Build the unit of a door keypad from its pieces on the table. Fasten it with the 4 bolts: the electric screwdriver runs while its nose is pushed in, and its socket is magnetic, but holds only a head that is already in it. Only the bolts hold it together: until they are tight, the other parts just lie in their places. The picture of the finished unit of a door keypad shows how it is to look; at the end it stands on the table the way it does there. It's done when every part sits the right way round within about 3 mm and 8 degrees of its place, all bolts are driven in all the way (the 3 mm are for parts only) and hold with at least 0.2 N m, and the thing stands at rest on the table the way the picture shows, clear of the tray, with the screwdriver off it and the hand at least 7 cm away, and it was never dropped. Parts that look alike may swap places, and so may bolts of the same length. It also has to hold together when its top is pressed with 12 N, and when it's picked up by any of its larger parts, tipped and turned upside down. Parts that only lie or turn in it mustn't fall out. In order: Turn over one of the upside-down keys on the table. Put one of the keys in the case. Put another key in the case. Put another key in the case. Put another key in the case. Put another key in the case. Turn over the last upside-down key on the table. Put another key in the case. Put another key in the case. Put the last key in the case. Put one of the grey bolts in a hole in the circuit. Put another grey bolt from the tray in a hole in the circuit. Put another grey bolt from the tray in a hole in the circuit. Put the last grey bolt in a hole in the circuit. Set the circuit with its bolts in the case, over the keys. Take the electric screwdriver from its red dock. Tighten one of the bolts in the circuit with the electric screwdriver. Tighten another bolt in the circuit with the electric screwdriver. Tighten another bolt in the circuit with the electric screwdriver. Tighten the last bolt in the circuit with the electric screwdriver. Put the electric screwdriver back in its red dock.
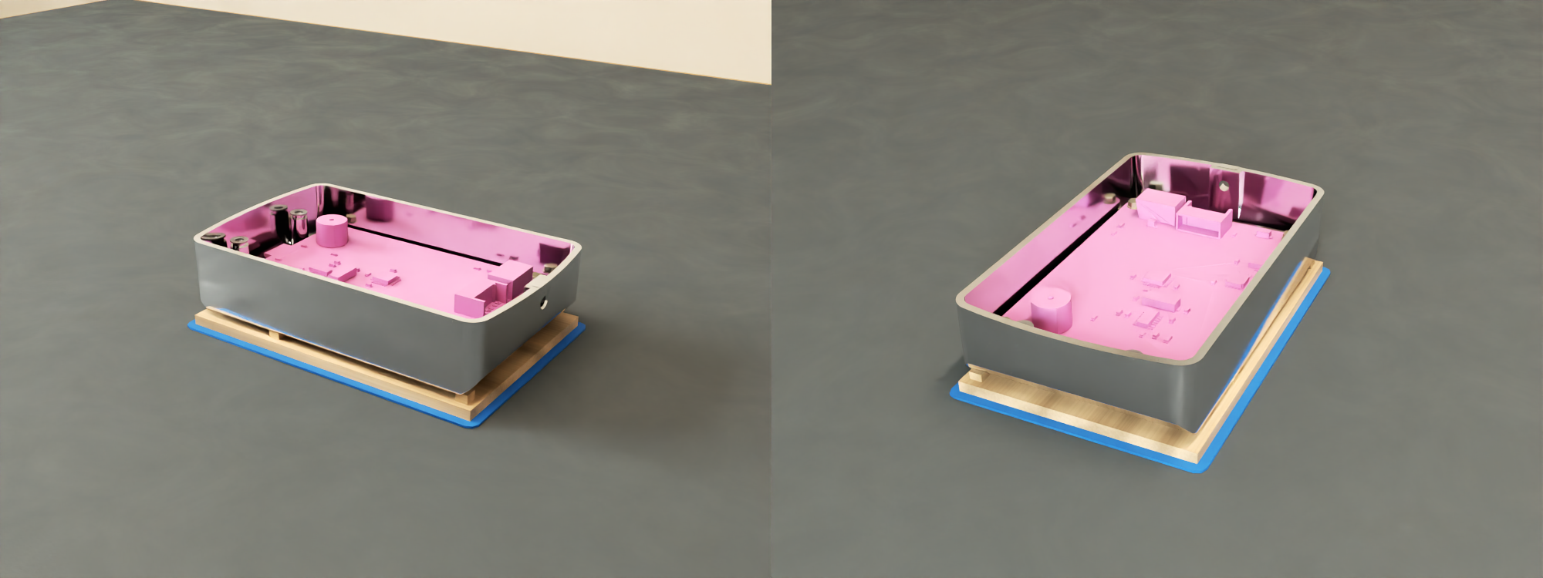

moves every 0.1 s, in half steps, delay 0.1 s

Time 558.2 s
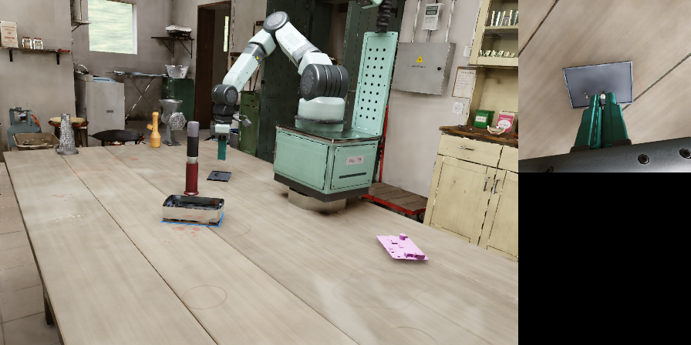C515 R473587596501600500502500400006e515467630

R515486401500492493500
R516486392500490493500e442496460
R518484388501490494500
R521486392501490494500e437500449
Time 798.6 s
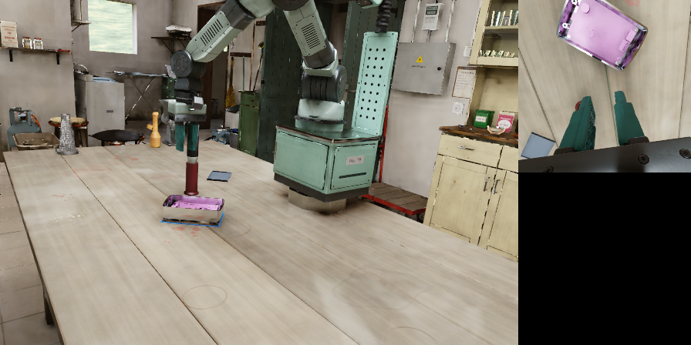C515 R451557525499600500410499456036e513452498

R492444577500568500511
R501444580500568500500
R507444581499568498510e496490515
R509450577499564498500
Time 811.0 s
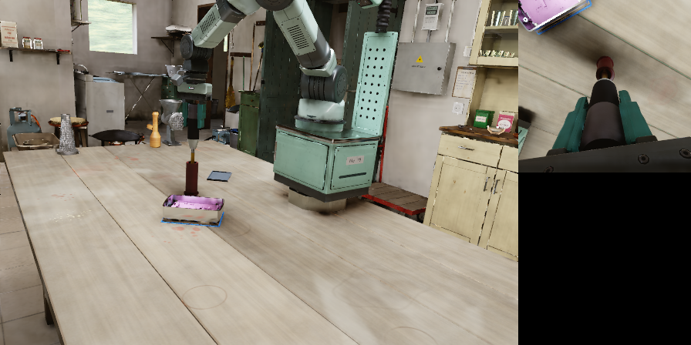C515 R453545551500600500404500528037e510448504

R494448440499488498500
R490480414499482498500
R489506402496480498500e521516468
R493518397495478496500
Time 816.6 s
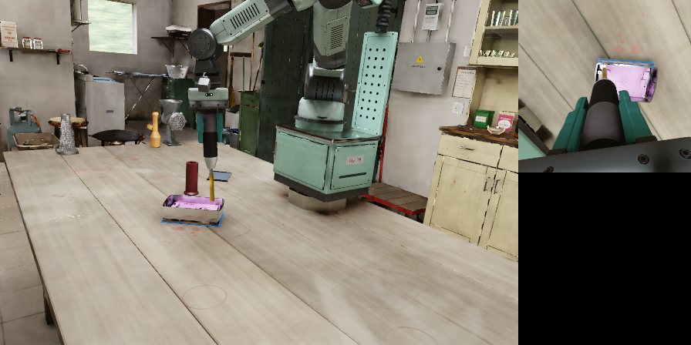C515 R472550493509600496403508479037e537451489

R502530499
R502528499
R502518499
R500512500
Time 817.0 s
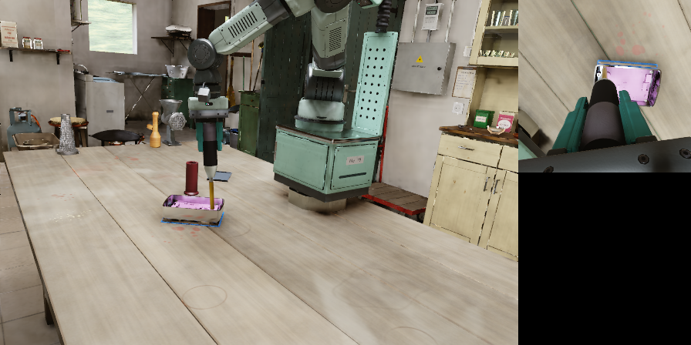C515 R472557493509600496402508479037e535453487

R500508500
R500504500
R500500500
hold
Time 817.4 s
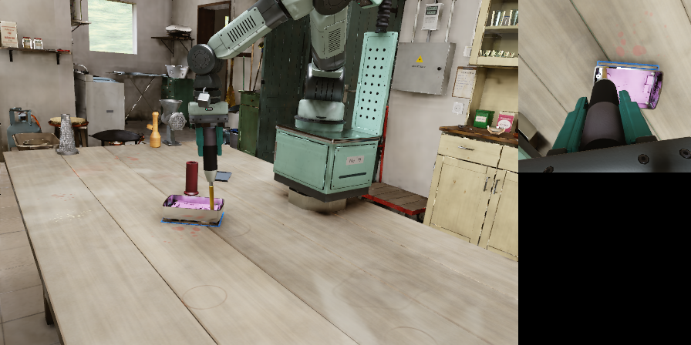C515 R472558493508600496402508479037e534454487

hold
hold
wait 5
R502498499
Re504506495
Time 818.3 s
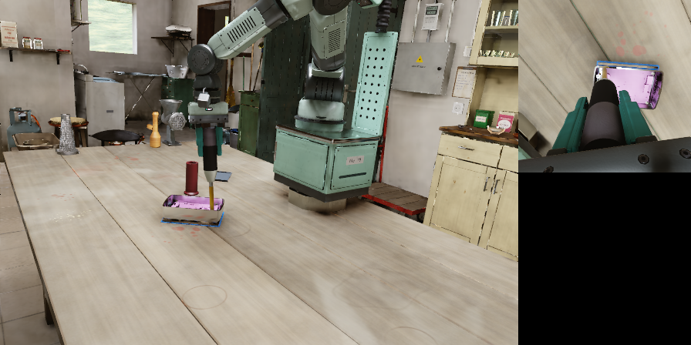C515 R473558493509600496402508479037e534454487

hold
hold
hold
hold
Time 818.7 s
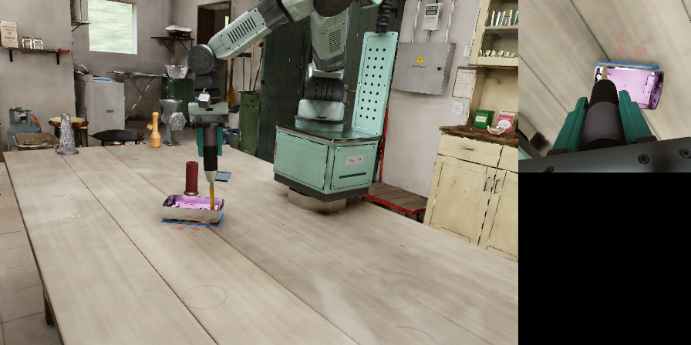C515 R473559493509600497403508479037e535455486

hold
hold
hold
hold
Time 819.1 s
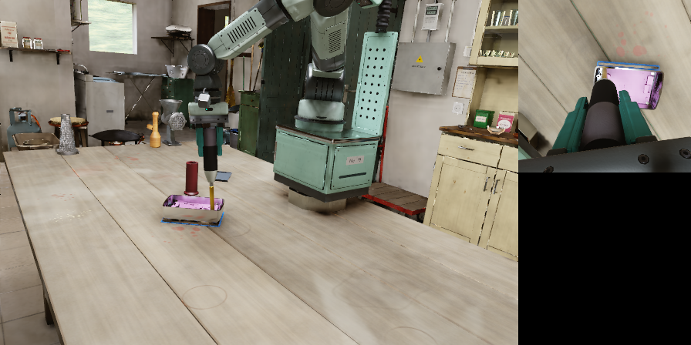C515 R473559493509600496402508479037e535455486

R500500500
R500504500
R502508499
R502510499
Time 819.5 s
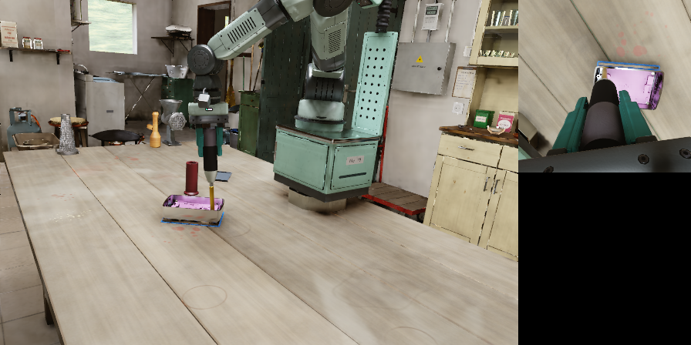C515 R473559493509600497403508479037e535455486

hold
hold
hold
R500506500
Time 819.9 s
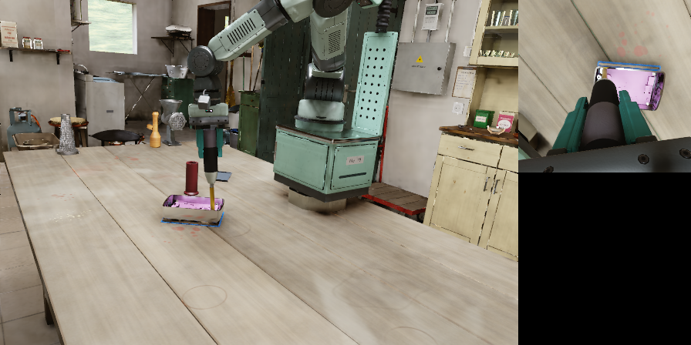C515 R473559493509600497403508479037e535455486

R500508500
hold
hold
R502508499
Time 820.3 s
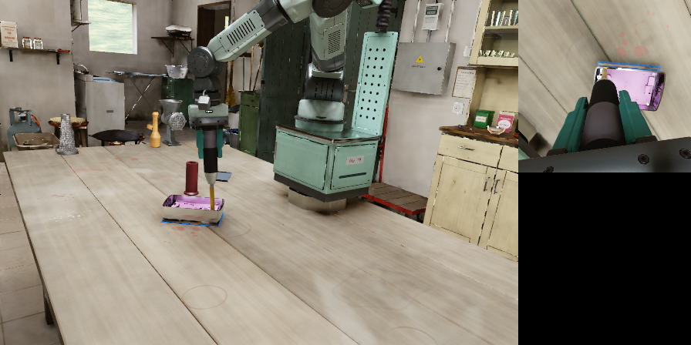C515 R473560493509600496403508479037e534455486

hold
hold
hold
hold
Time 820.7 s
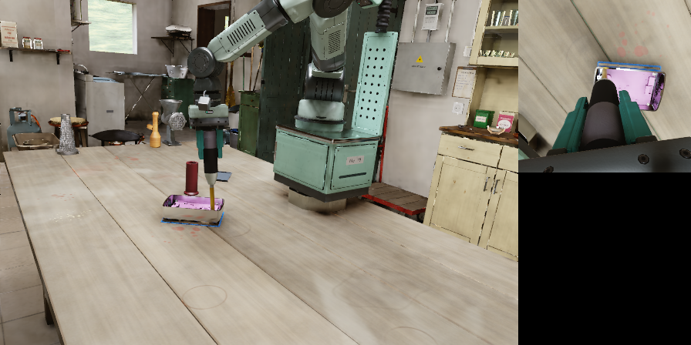C515 R473560493509600497403508479037e534456486

hold
Re463452548
hold
hold
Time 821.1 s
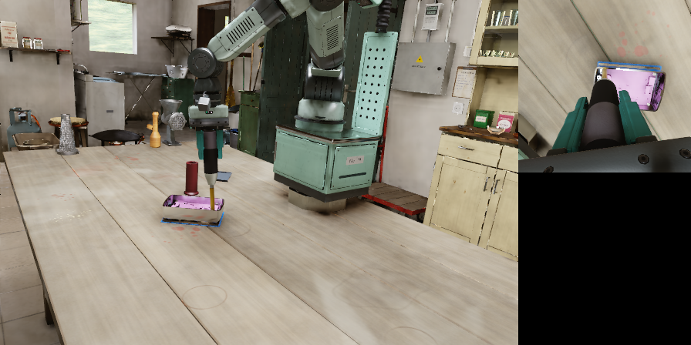C515 R473560493509600497403508479037e530449492

R500506500
hold
R505506496501500504500
R509506496503500508500
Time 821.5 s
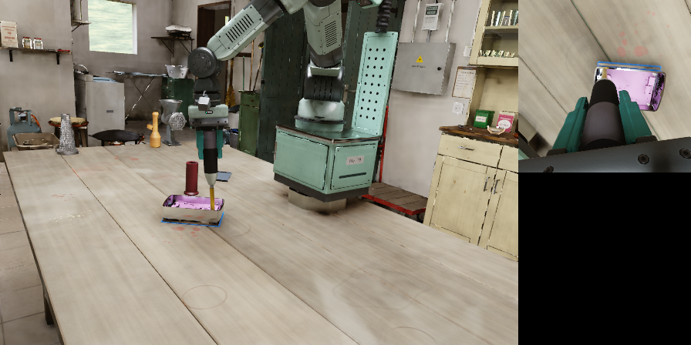C515 R474560492507600498402507479037e531449492

R511506495503502508500
R512506496501502509500
R514506495501500509500
R513506493503500508500
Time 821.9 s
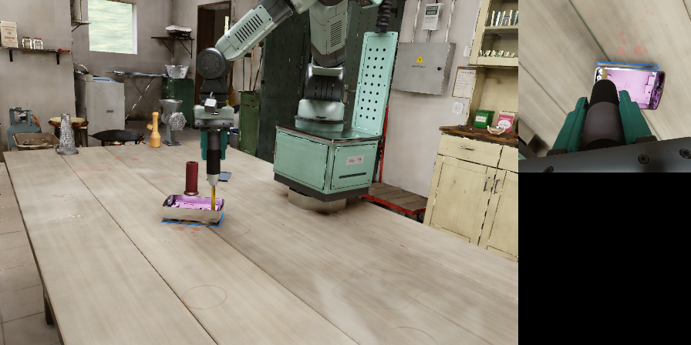C515 R476560491502600500402501479037e536448491

R509508496
hold
hold
hold
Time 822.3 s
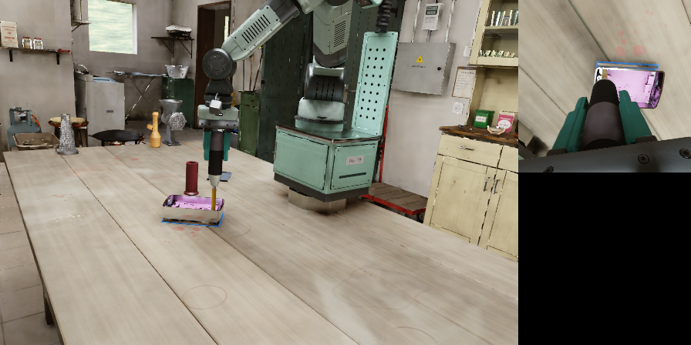C515 R476561491500600501402500480037e538448491

R502508499
hold
hold
hold
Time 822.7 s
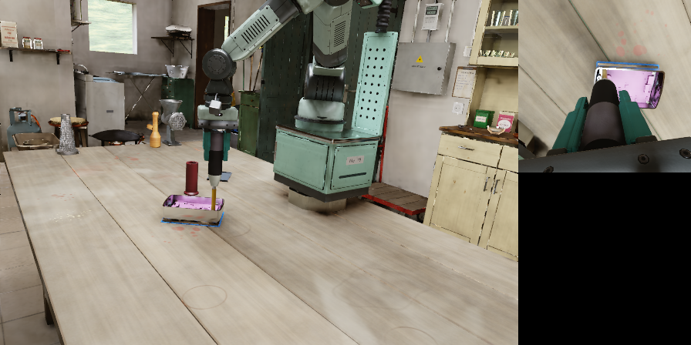C515 R476561491500600501402500480037e538449491

R502508499
hold
hold
R502508499498500501500
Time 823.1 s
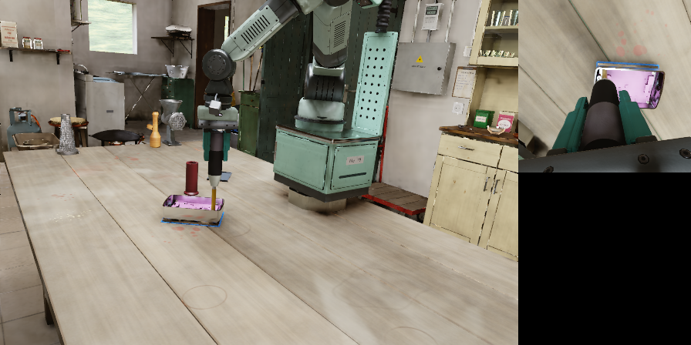C515 R476561491500600501402500480037e538449490

hold
R502508499
hold
hold
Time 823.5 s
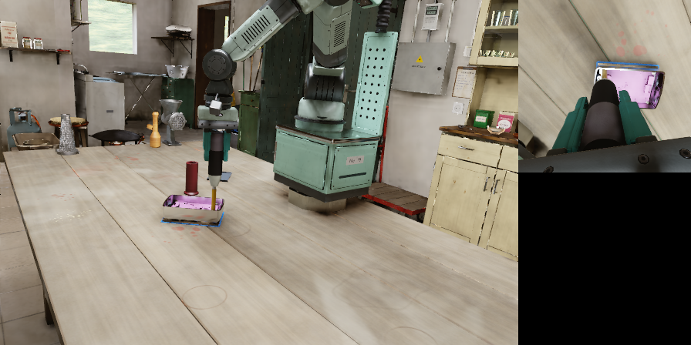C515 R476561491500600501402500479037e538449491

hold
hold
hold
hold
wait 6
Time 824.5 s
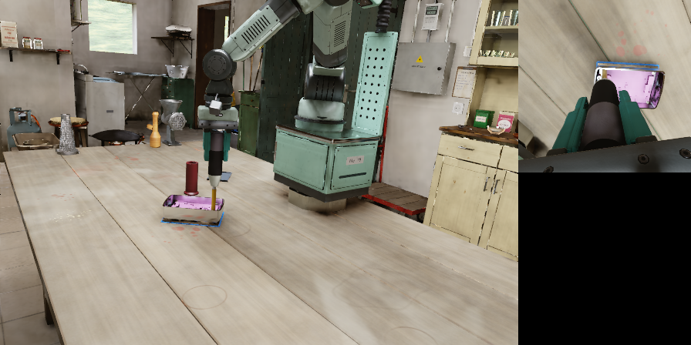C515 R476561491500600501402500480037e538449491

Re439452566
hold
hold
hold
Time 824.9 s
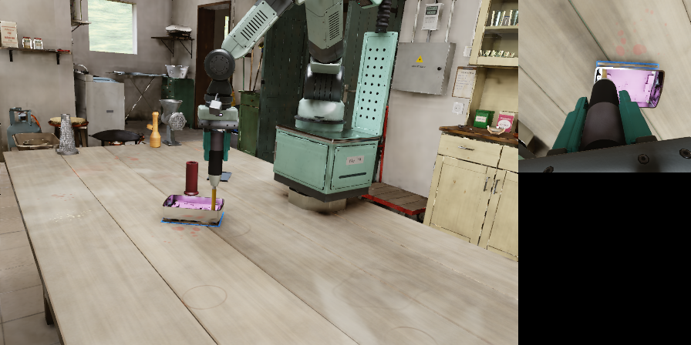C515 R476561491500600501402500480037e531442499

hold
hold
hold
hold
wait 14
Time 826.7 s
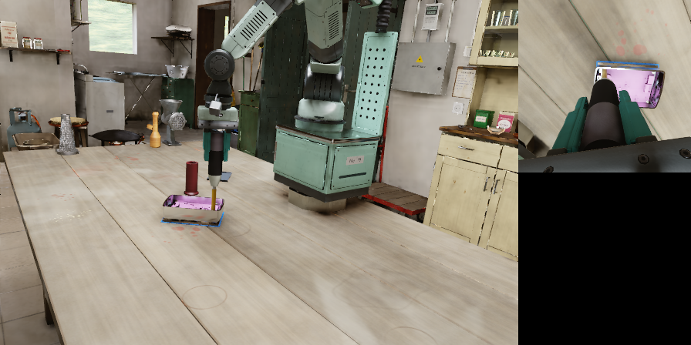C515 R476561491500600501402500480037e531442499

hold
hold
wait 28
R503502498
R502492496
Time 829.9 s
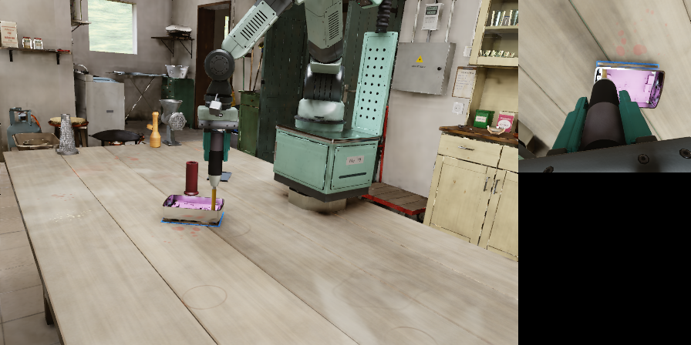C515 R477560491499600501402500480037e532442499

R500476497
R499458498
R486446508
R461456528
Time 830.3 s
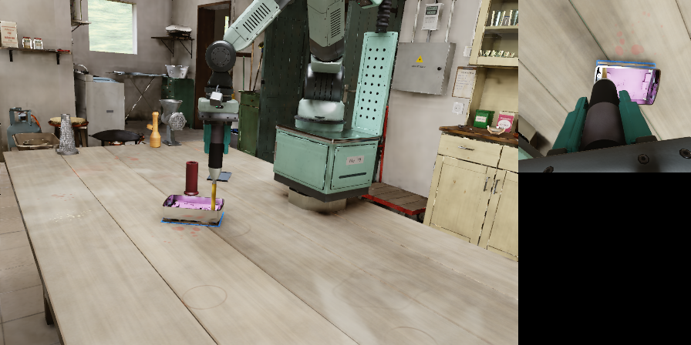C515 R475553491500600500402500479037e534438503

R435472547
R420486557
R417496560
R422498556
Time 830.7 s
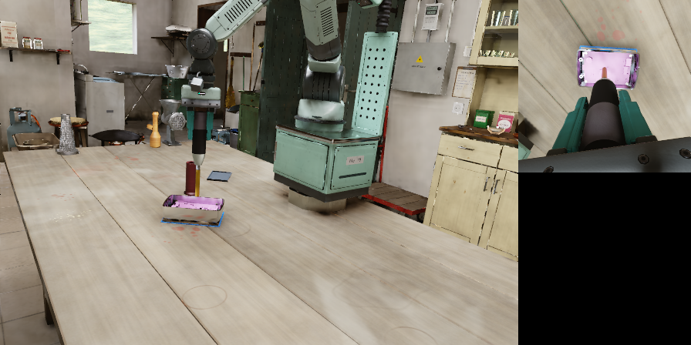C515 R458550504500600500402500480037e523439506

R433498548
R456498532
R472498520
hold
